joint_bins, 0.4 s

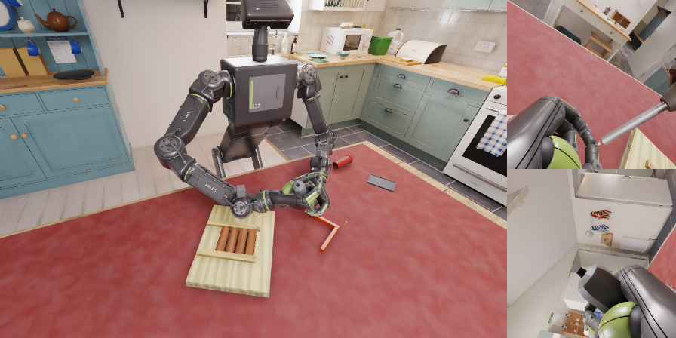R joints 57 43 -78 79 35 45 152, 560 -95 295, -17 82 55, 96 26 -10, 0, tips 16 49 120, 17 60 122, 6 43 78, -10 38 74, -22 35 71. L joints 24 17 -45 99 16 -37 97, 521 -65 100, 18 -91 -36, -96 -25 15, 0, tips 18 -41 106, 19 -53 108, 7 -44 63, -10 -43 56, -22 -41 51. Torso joints 403. Base. Camera 946 -477 681, -72 37 -58, 43 90 3

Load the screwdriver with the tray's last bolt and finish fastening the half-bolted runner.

128 128 128 128 128 128 128 1 128 128 128 128 128 128 128 128 128 128 128 128 128 128 128 129 127 128 129 128 125 128 0 128 128 128 128 128 128 128 128 128 128 128 128 128 128 128 128 128 128 128
